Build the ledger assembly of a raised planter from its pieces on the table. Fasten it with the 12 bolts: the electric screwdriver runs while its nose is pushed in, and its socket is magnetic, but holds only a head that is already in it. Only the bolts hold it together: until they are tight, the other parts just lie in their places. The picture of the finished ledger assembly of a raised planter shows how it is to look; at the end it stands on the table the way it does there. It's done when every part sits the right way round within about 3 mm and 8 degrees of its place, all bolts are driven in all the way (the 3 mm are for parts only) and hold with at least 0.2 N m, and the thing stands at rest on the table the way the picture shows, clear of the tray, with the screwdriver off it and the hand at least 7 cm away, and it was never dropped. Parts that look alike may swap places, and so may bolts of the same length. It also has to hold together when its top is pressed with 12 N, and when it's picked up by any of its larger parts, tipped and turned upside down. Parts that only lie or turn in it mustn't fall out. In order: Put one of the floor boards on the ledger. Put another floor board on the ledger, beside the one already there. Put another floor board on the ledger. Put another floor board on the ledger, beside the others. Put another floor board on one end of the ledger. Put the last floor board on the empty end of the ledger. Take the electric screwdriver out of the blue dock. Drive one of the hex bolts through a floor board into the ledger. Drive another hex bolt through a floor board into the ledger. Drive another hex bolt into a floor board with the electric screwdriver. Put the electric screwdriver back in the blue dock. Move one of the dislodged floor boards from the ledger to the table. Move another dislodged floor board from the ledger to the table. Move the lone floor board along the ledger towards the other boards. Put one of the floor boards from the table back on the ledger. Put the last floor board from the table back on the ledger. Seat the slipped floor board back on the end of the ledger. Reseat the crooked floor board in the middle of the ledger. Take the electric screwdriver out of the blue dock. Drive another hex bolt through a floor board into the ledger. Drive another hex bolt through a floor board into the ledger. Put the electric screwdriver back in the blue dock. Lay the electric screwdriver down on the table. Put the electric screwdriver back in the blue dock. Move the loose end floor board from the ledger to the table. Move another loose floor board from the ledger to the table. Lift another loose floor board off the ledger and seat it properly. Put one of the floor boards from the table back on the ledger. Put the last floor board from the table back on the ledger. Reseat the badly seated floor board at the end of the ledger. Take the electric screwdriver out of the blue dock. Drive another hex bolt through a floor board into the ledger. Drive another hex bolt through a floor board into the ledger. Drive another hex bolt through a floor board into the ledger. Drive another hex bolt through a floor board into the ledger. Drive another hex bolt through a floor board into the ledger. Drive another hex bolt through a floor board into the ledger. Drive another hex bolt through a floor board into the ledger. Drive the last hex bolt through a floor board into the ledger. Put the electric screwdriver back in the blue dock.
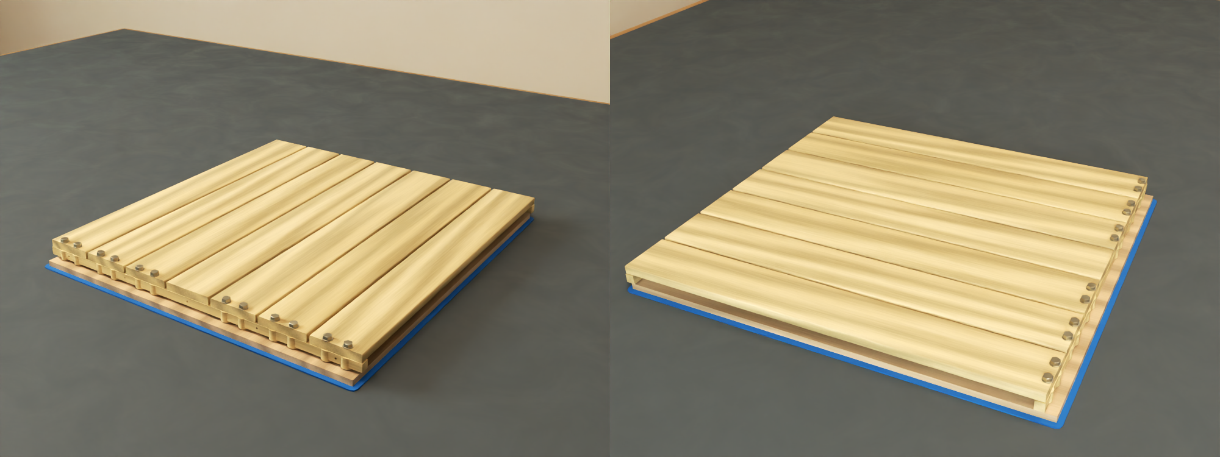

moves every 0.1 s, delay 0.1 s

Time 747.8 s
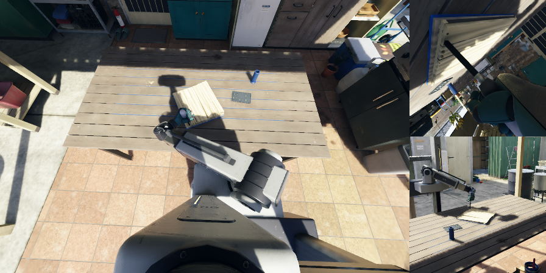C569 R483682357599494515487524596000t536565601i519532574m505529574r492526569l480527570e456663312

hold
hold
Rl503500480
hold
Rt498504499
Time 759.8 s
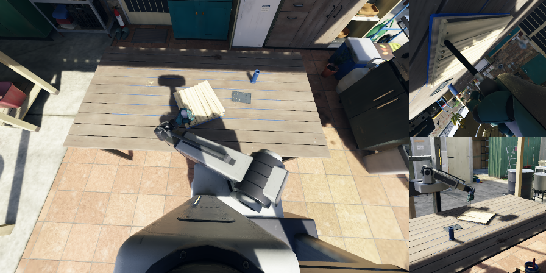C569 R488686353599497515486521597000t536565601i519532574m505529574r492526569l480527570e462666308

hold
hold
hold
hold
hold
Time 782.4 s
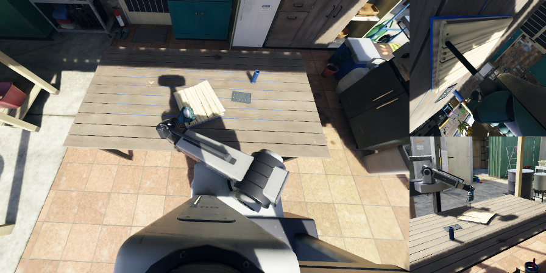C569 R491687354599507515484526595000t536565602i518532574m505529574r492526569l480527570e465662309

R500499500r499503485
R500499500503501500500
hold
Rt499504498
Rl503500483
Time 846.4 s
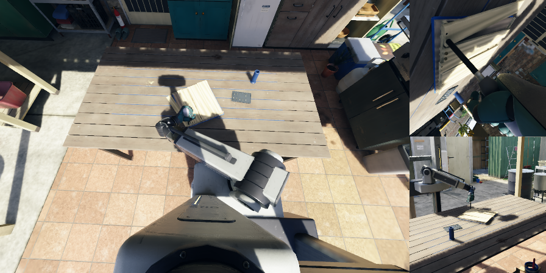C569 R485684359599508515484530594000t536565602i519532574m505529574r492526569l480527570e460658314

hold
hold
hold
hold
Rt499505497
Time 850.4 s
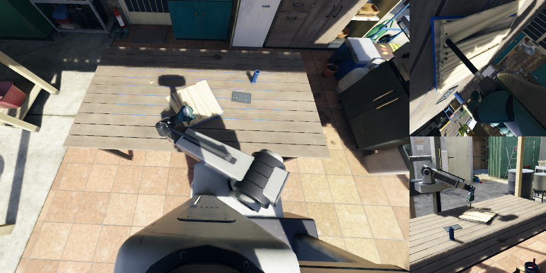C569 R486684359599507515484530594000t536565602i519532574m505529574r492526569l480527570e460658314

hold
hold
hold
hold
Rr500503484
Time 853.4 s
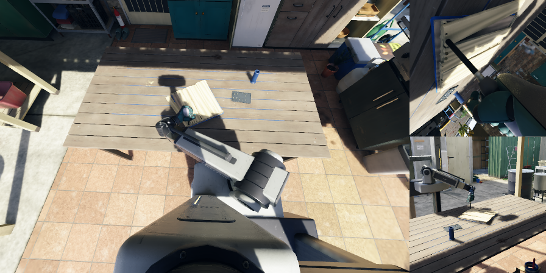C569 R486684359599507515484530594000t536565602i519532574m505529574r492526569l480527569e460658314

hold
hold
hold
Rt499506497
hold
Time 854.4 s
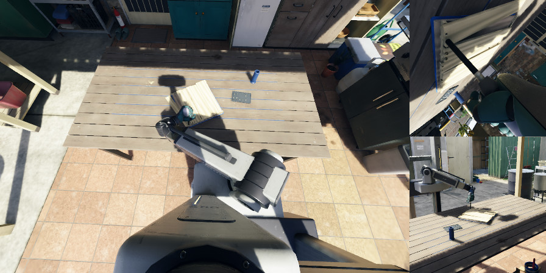C569 R485684359599507515484530594000t536565602i519532574m505529574r492526569l480527569e460658314

hold
Rl502501478
hold
hold
hold
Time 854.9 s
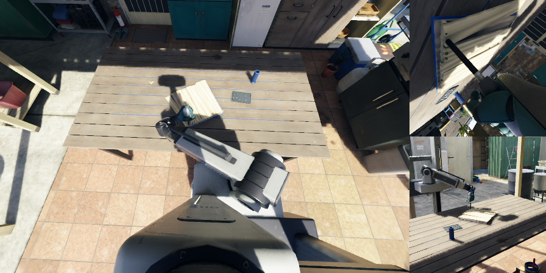C569 R486684359599507515484530594000t536565602i519532574m505529574r492526569l480527569e460658314

hold
hold
Rr500503484
hold
hold
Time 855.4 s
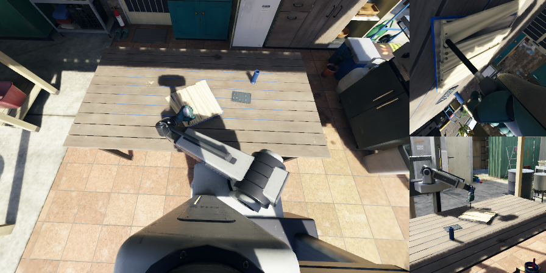C569 R486684359599507515484530594000t536565602i519532574m505529574r492526569l480527570e460658315

hold
hold
hold
hold
hold
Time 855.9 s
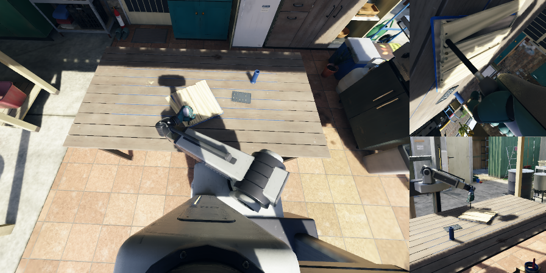C569 R486684359599507515484531594000t536565602i519532574m505529574r492526569l480527570e460658315

hold
hold
hold
hold
hold
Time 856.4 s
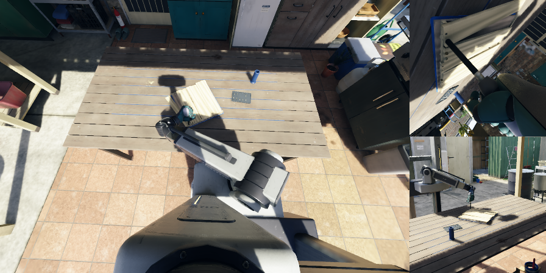C569 R486684359599507515484530594000t536565602i519532574m505529574r492526569l480527570e460658315

hold
Rr499503484
hold
hold
hold
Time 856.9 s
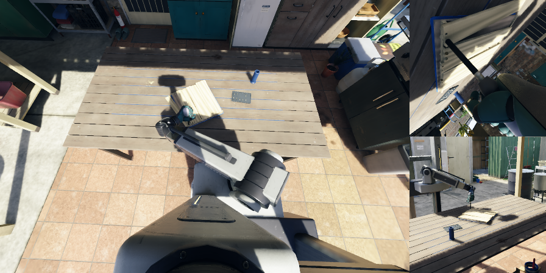C569 R486684359599507515484531594000t536565602i519532574m505529574r492526569l480527570e460658315

hold
hold
hold
hold
hold
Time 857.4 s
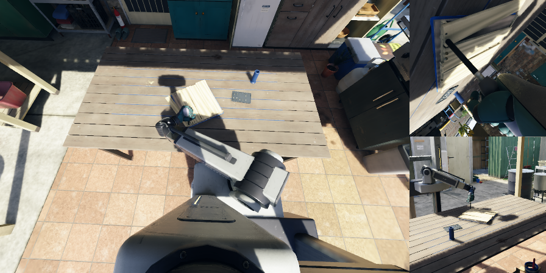C569 R486684359599507515484530594000t536565602i519532574m505529574r492526569l480527570e460658315

hold
hold
hold
Rt498505497
hold
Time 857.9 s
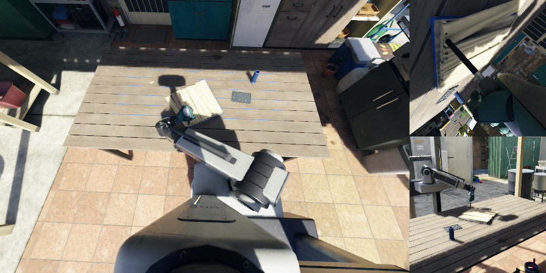C569 R486684359599507515484530594000t536565602i519532574m505529574r491526569l480527570e460658314

Rr500503484
hold
hold
hold
hold
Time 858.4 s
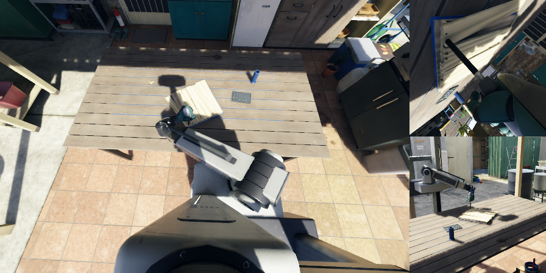C569 R486684359599507515484530594000t536565602i519532574m505529574r492526569l480527570e460658315

hold
hold
hold
hold
hold
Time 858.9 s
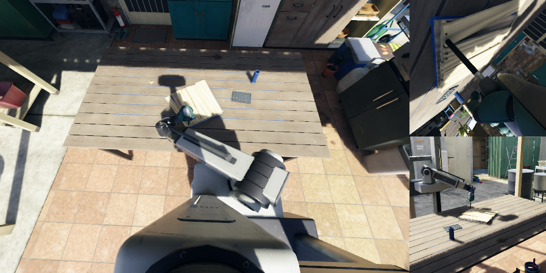C569 R486684359599507515484530594000t536565602i519532574m505529574r492526569l480527570e460658314

hold
hold
hold
hold
hold
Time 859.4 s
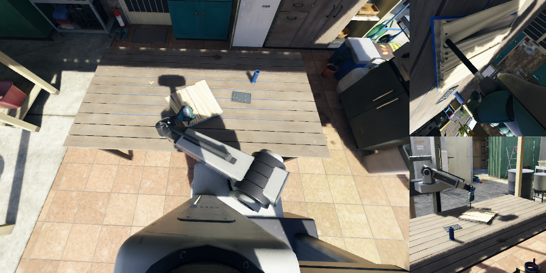C569 R486684359599507515484530594000t536565602i519532574m505529574r492526569l480527570e460658314

hold
hold
hold
hold
hold
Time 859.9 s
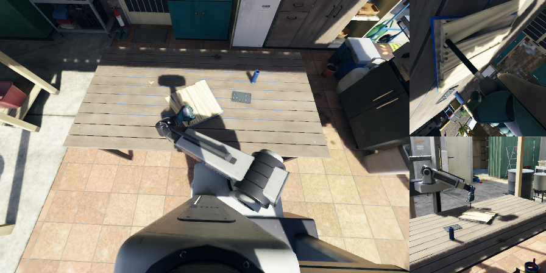C569 R486684359599507515484530594000t536565602i519532574m505529574r492526569l480527570e460658314

Rt498506497
hold
hold
hold
hold
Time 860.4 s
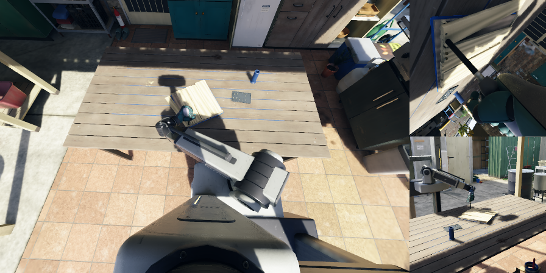C569 R485684359599507515484530594000t536565602i519532574m505529574r492526569l480527570e460658314

Rr499503484
Rt498506496
hold
hold
hold
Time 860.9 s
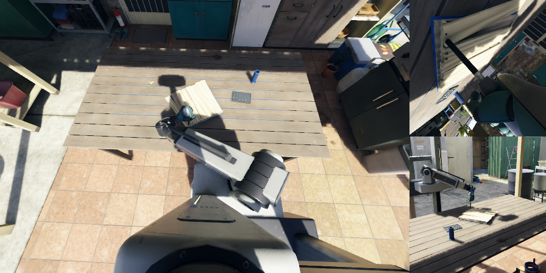C569 R486684359599507515484530594000t536565602i519532574m505529574r492526569l480527570e460658315

hold
hold
hold
hold
R501500501
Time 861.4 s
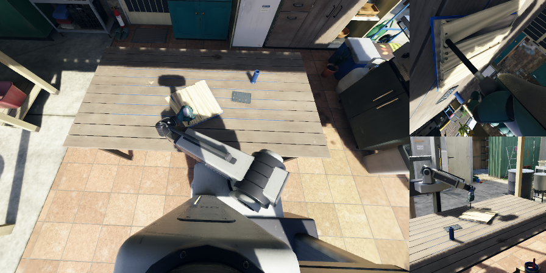C569 R485684359599507515484530594000t536565602i519532574m505529574r492526569l480527570e460658314

R502500501501501499500
R503500501501501500500
R504500501501500501500
Rt499506496
hold
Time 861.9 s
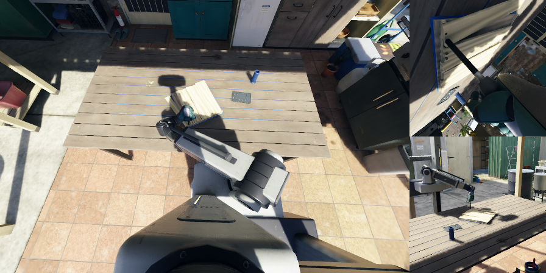C569 R487685359598510515483530594000t536565602i519532574m505529574r492526569l480527570e461657314

hold
hold
Rt498503498
Rr499503485
Rt497502499
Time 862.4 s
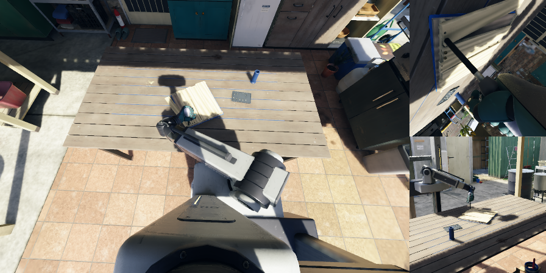C569 R491688356598509515483530594000t536567601i519533574m505529574r492526569l480527569e465660311

hold
hold
Rt498502499
hold
R502500501501501500500t498501499
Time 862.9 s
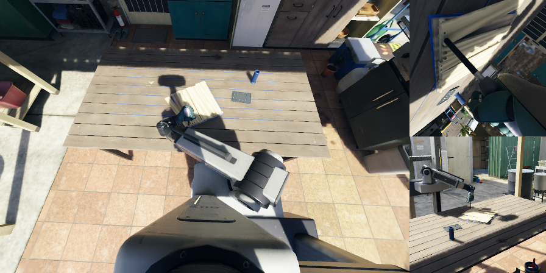C569 R491688356598509515483530594000t535566601i518532574m505529574r492526569l480527570e465660311

R503500500501501501500
R503500500500500501500
R502500501500500501500
R502500501t499502500r500503485
R501500501
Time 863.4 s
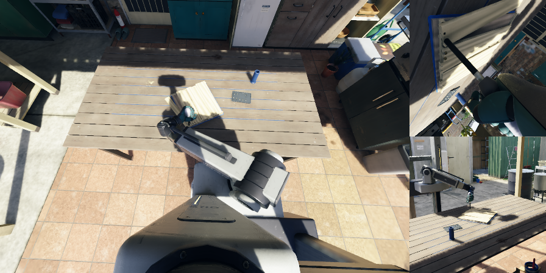C569 R492688356598511514483529594000t535566601i518532574m505529574r492526569l480527569e466660311

Rt499502500
hold
hold
hold
Rt499502498
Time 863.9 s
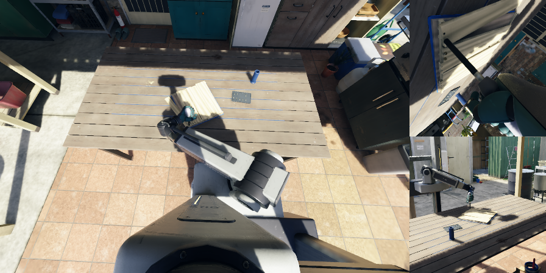C569 R488685359598511514483529594000t535565602i518532574m505529574r492526569l480527569e462657314

hold
hold
R501500501
R501500501500500501500
R502500501t499502499
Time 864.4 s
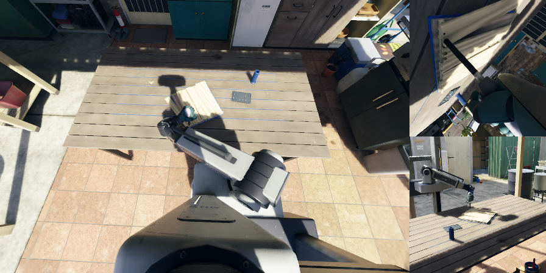C569 R488685359598512514483529594000t535565602i518532574m505529574r492526569l480527569e462656314

R502500501
hold
hold
hold
Rr499503485
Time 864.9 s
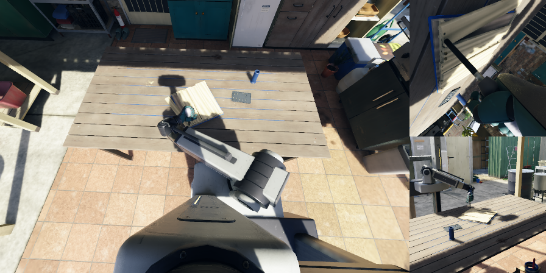C569 R492688356598512514482530594000t535565601i518532574m505529574r492526569l480527569e467660311

hold
hold
hold
Rt499503499
hold
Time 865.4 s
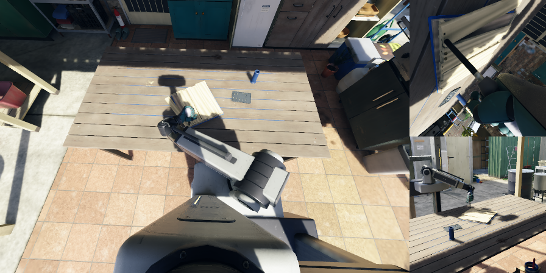C569 R492688356598512515482530594000t535565602i518532574m505529574r491526569l480527569e467660311

hold
hold
hold
R501500501501500501500
hold
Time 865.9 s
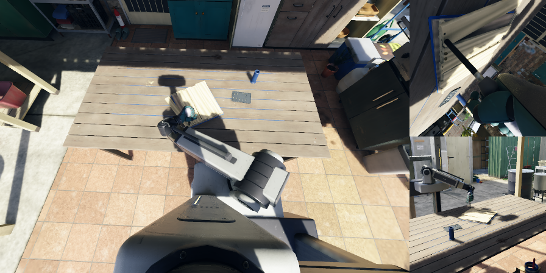C569 R492688356598513515482530594000t535565602i518532574m505529574r491526569l480527569e467659311

hold
R501499501500501500500r500503486
hold
hold
hold
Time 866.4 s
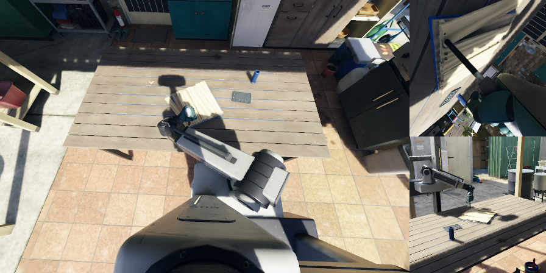C569 R492688356598513514482530594000t536565602i518532574m505529574r492526569l480527569e467659311

hold
hold
hold
Rt499504498
hold
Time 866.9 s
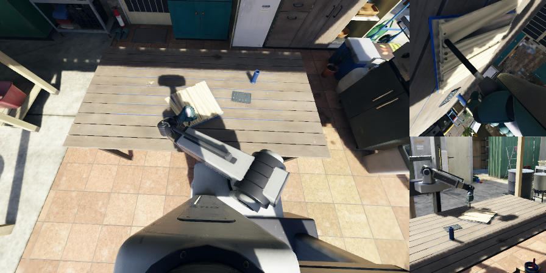C569 R492688355598513514482530594000t536565602i518532574m505529574r492526569l480527569e467659311

hold
hold
hold
Rt498504497
hold
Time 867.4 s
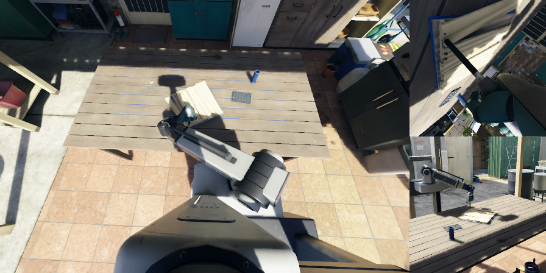C569 R492688355598513514482530594000t536565602i518532574m505529574r492526569l480527569e467659311

hold
hold
hold
hold
hold
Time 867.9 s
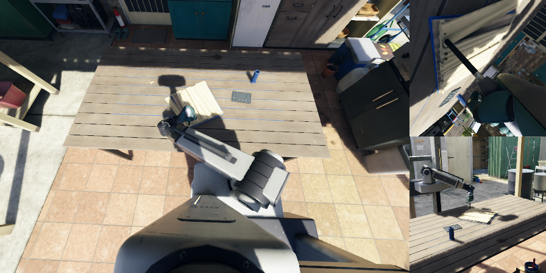C569 R492688355598513514482530594000t536566601i518532574m505529574r492526569l480527569e467659311

Rr499503485
Rl502501479
hold
hold
Rt499503499
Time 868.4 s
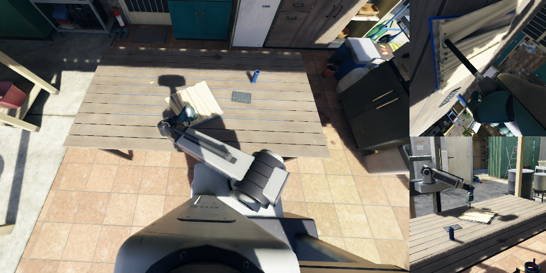C569 R492688355598513514482530594000t536565601i518532574m505529574r492526569l480527569e467659311

hold
Rr500503485
hold
hold
hold
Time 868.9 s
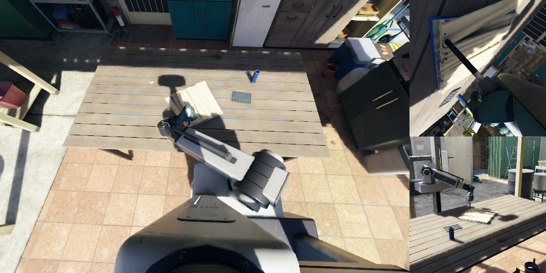C569 R492688355598513514482530594000t536565602i518532574m505529574r492526569l480527569e467659311

hold
hold
Rt498504497
hold
Rr499503485
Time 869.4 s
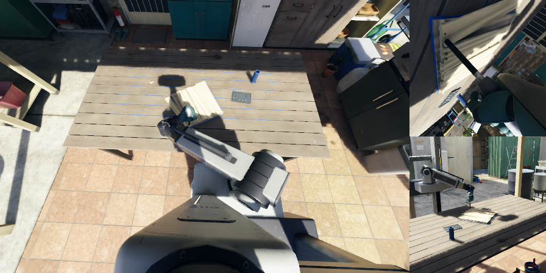C569 R492688355598513514482530594000t536565602i518532574m505529574r492526569l480527569e467659311

hold
hold
hold
hold
hold
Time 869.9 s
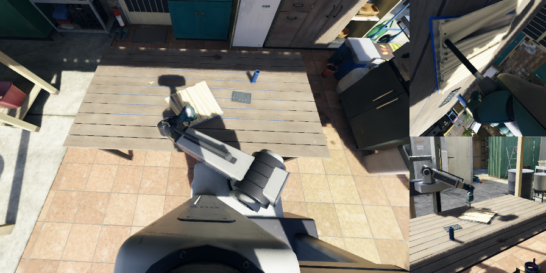C569 R492688355598513514482530594000t536565601i518532574m505529574r492526569l480527569e467659311

hold
hold
hold
hold
hold
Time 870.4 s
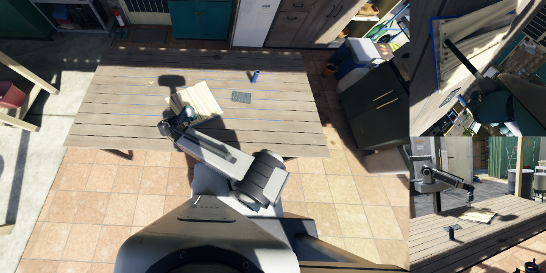C569 R492688355598513514482530594000t536565601i518532574m505529574r492526569l480527569e467659311

hold
Rt499504498
hold
hold
hold
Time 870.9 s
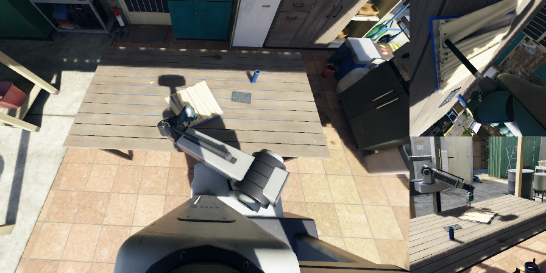C569 R492688355598513514482530594000t536565602i518532574m505529574r492526569l480527569e467659311

Rt498505498
hold
Rt498505497
hold
Rr500503484
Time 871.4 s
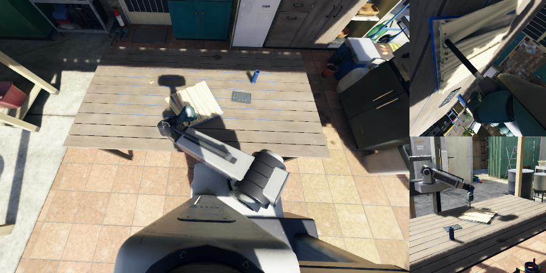C569 R492688355598513515482530594000t536565602i518532574m505529574r492526569l480527569e467659311

hold
hold
hold
Rt499505497
hold
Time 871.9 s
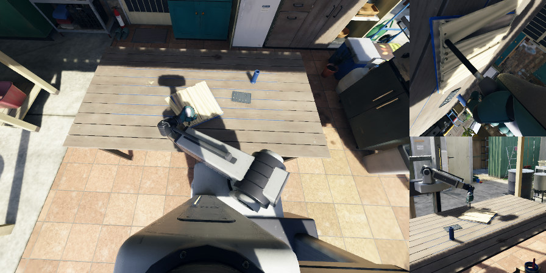C569 R492688355598513515482530594000t536565602i518532574m505529574r492526569l480527570e467659311

hold
hold
hold
Rt498506497
hold
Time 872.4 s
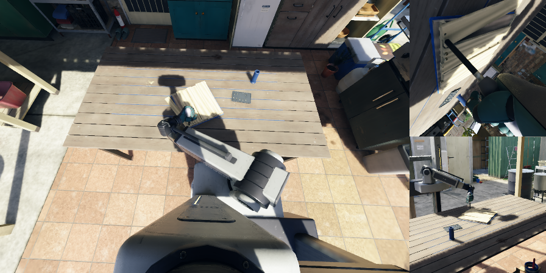C569 R492688355598513515482530594000t536565602i519532574m505529574r492526569l480527570e467659311

hold
Rr499503484
hold
hold
hold
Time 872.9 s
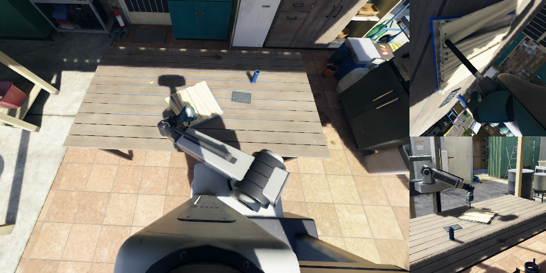C569 R492688355598513515482530594000t536565602i519532574m505529574r492526569l480527570e467659311

hold
hold
hold
hold
hold
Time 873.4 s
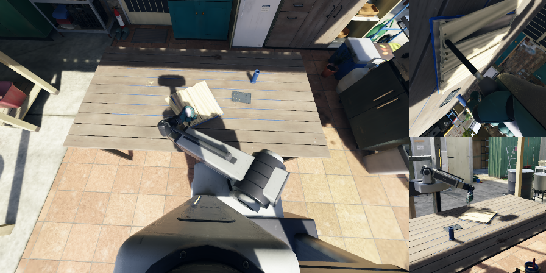C569 R492688355598513515482530594000t536565602i519532574m505529574r492526569l480527570e467659311

hold
hold
hold
hold
hold
